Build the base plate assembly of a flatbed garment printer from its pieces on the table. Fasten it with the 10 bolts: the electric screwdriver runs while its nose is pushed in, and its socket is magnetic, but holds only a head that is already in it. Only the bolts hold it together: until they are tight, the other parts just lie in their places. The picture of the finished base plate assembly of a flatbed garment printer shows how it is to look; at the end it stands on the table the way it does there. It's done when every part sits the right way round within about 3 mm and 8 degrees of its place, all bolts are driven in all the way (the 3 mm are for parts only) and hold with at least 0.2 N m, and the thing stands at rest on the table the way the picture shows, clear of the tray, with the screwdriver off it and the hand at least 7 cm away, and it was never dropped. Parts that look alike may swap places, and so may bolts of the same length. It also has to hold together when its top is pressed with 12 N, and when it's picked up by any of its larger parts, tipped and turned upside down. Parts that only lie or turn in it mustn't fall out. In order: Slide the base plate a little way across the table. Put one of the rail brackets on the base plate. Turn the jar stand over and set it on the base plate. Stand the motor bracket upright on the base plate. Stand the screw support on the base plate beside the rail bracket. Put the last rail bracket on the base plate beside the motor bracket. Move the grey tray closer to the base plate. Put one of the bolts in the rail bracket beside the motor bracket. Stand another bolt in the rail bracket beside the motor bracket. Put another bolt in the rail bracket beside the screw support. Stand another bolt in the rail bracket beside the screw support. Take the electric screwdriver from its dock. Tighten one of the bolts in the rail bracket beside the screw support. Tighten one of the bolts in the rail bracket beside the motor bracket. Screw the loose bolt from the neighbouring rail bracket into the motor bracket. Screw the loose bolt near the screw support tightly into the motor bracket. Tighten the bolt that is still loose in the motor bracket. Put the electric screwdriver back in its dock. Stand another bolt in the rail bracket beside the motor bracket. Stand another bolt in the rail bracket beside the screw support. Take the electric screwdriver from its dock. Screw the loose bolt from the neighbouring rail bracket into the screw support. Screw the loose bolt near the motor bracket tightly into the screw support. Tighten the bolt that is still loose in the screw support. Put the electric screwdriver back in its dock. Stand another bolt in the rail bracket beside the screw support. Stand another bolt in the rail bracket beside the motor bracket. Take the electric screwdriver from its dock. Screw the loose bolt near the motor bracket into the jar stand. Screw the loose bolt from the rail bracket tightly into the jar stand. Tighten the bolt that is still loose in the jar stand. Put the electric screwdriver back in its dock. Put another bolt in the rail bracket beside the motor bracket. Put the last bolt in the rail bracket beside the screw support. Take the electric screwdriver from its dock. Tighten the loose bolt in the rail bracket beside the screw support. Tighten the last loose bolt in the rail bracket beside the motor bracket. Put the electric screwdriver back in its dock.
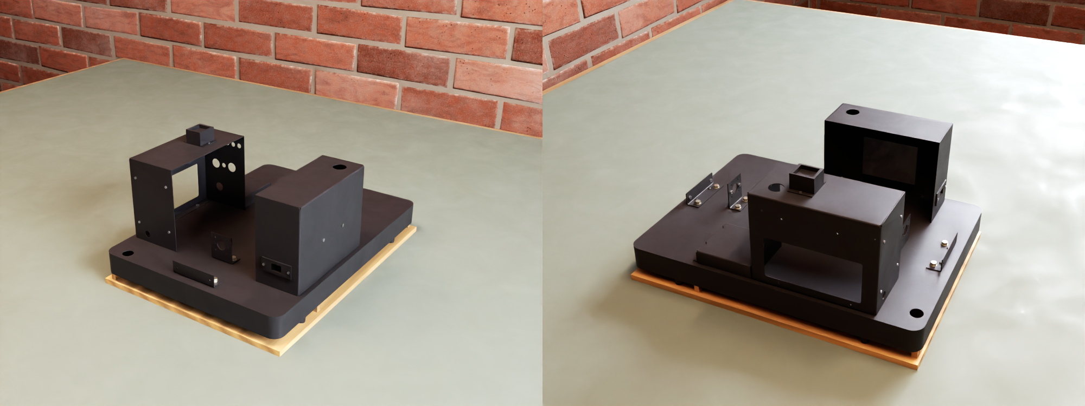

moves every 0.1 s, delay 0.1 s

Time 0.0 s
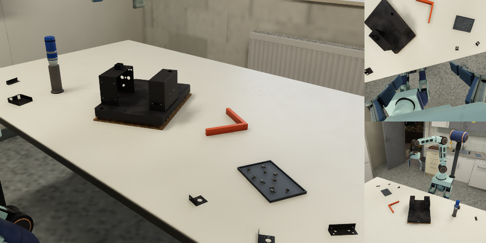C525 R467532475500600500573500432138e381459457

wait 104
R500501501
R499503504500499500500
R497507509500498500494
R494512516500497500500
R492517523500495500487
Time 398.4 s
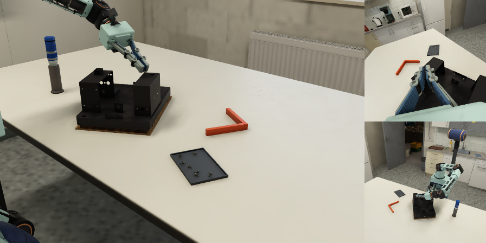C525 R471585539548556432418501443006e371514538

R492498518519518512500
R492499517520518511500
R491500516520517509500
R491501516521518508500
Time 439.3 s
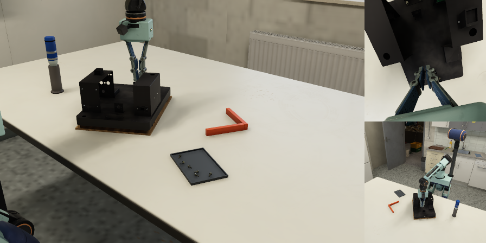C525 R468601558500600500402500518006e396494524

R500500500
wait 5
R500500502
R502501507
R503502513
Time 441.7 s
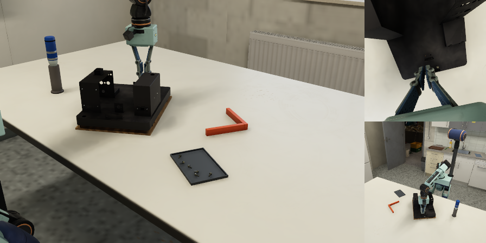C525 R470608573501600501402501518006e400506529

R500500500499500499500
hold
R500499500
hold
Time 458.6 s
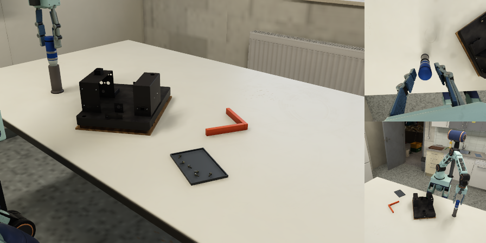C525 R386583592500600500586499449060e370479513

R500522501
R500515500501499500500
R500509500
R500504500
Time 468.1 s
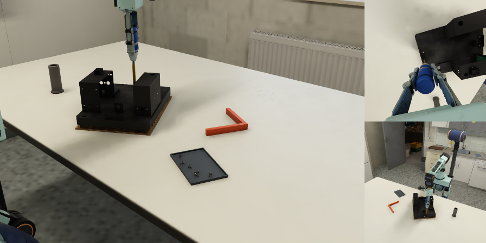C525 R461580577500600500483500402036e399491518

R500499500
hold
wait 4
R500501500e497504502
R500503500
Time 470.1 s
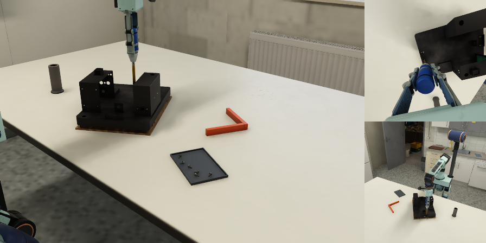C525 R461581577499600500483500402036e399492519

hold
hold
hold
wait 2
R502500500
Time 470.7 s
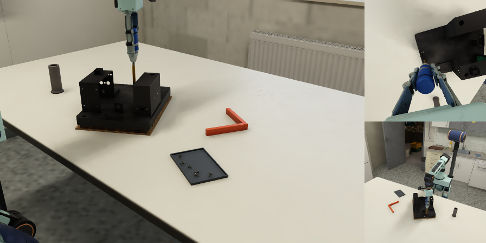C525 R461581577499600500483500402036e399492519

hold
hold
hold
hold
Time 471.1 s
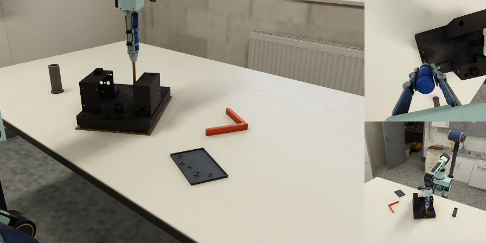C525 R462581577499600500483500402036e399493519

hold
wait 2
R501500501
R502500501
hold
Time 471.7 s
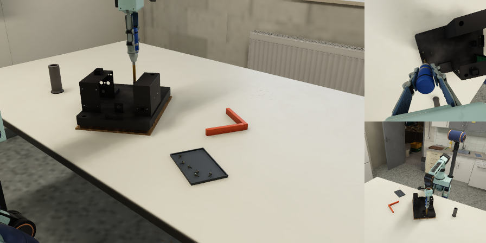C525 R462580577499600500483500402036e399493519

hold
hold
hold
hold
hold
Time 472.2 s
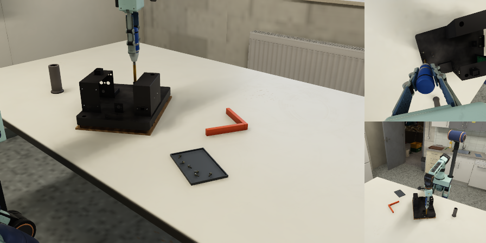C525 R462580577500600500483500402036e399493519

R500501500
R498501499
hold
R499500500
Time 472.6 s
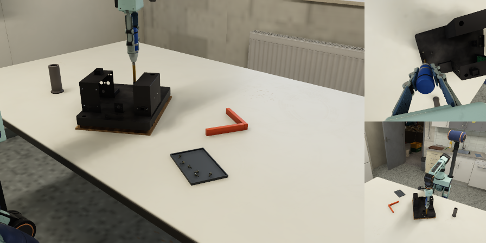C525 R461581577500600500483500402036e399492518

hold
hold
hold
hold
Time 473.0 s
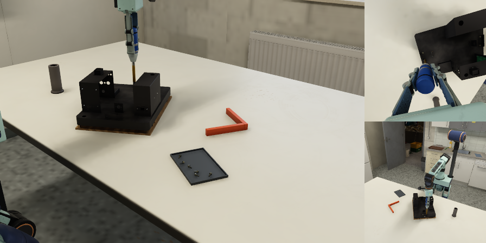C525 R461581577500600500483500402036e399492519

hold
R501498500
R501496501
R501495500
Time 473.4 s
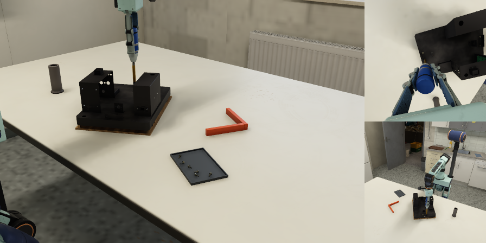C525 R462580577500600500482500402036e399492518

R500495500
hold
hold
hold
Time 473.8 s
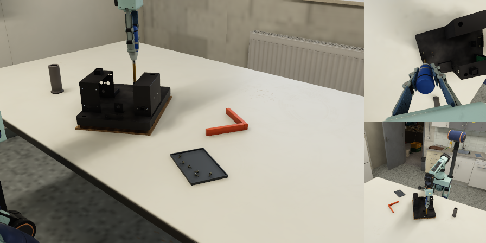C525 R462579577500600500482500402036e399492518

hold
hold
R500497500
R501493499
R503489499
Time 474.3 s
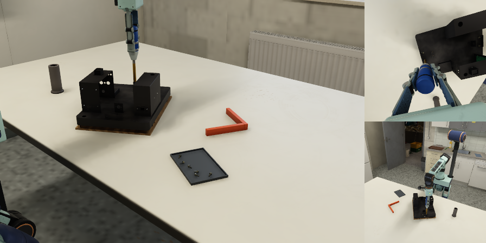C525 R462578577500600500483500402036e399492518

R505487498
R506487498
R505489499
R504492500
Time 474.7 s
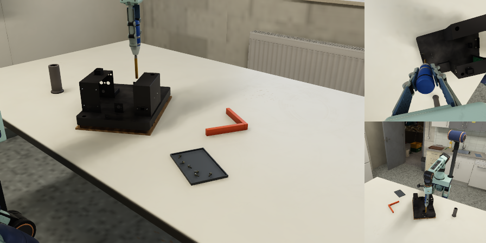C525 R464573576500600500482500402036e400491517

hold
hold
hold
hold
hold
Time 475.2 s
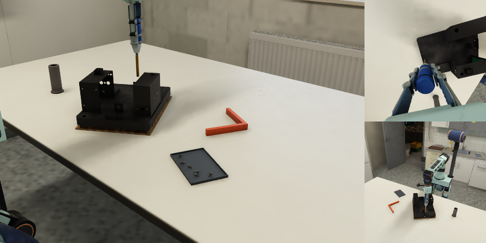C525 R465572576500600500483500402036e401492517

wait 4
R497501500
R495503500
R493507501
R492511501
R494513501
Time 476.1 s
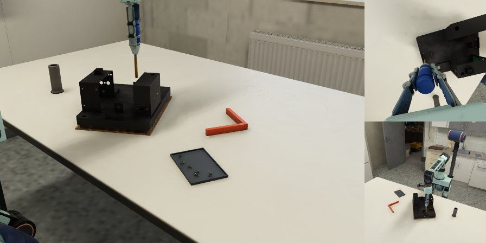C525 R463575577500600500482500402036e399491517

R498511500
R500507500
R500503500
R500500500
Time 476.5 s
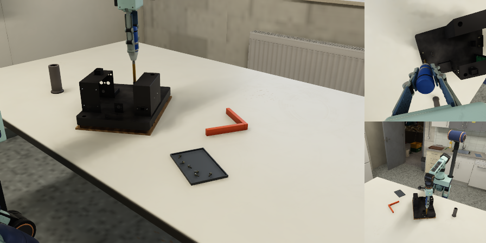C525 R462580577500600500483500402036e399492518

hold
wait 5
R500500500
R500503500e499506500
R500503500
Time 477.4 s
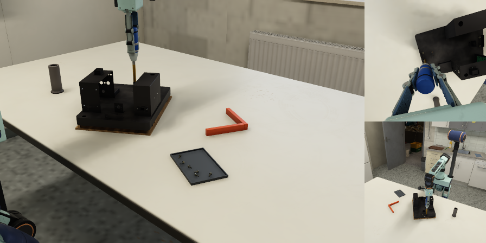C525 R462580577500600500483500402036e399493518

hold
hold
hold
hold
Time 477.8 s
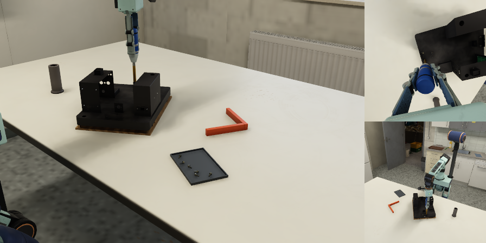C525 R462581577500600500483500402036e399494518

hold
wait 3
R500501500
R500504500
R500505500
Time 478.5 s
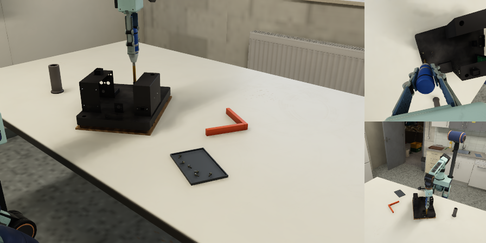C525 R462581577500600500483500402036e399494518

hold
hold
hold
hold
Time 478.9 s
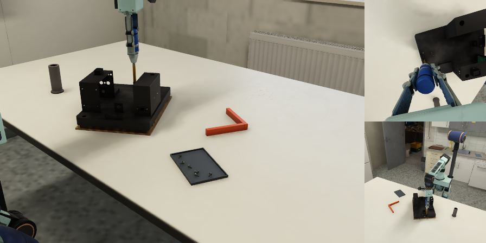C525 R462581577500600500483500402036e399494518

hold
hold
hold
hold
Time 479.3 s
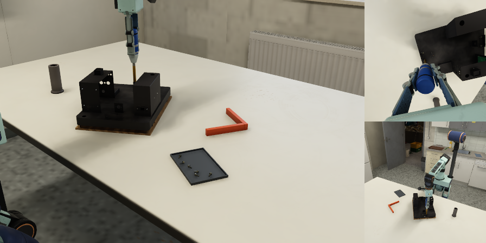C525 R462582577500600500483500402036e399494519

hold
hold
hold
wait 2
R500504500
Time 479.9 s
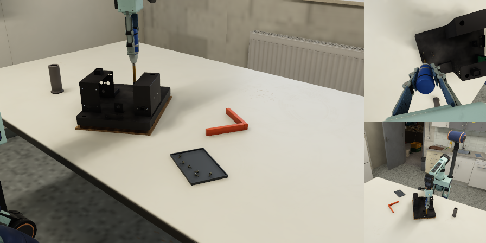C525 R462582577500600500483500402036e399494518

R500505500
R500505500
hold
hold
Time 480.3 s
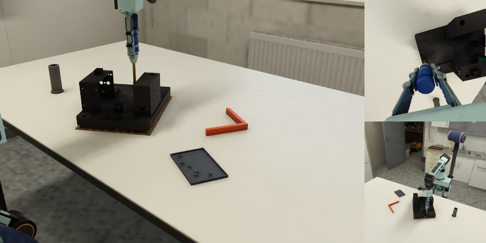C525 R462582577500600500483500402036e399494519

hold
hold
hold
hold
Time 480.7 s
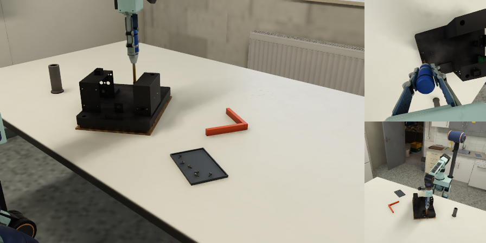C525 R462582577500600500483500402036e399494519

hold
hold
hold
hold
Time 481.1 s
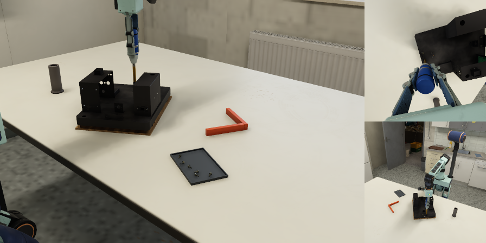C525 R462582577500600500483500402036e399494519

hold
hold
hold
R500504500
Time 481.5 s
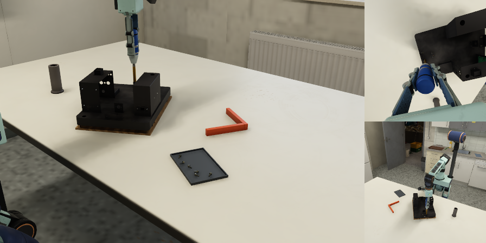C525 R462582577500600500483500402036e399494519

R500505500
hold
R500505500
hold
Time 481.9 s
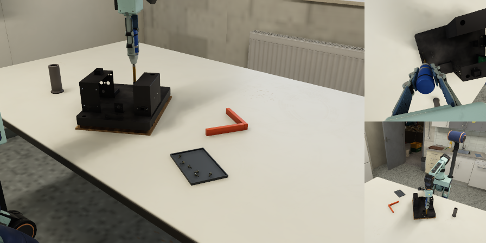C525 R462582577500600500483500402036e399494519

R500505500
hold
R500505500
hold
